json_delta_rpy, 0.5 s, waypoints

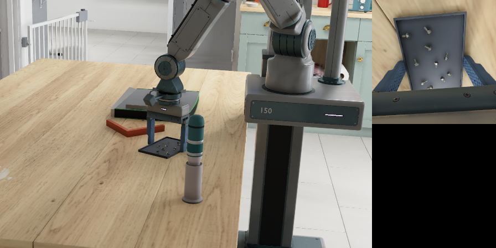R 318 -343 14, 1 0 -100, -41 -91 0, 96. Base. Camera 1964 -151 581, -95 -8 -29, -10 99 4

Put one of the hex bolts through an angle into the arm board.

{"arm": {"position": {"x": 0.1, "y": 0.0, "z": 9.8}, "rotation": {"roll": 0.0, "pitch": -0.1, "yaw": 0.0}, "grip": 1.00}}
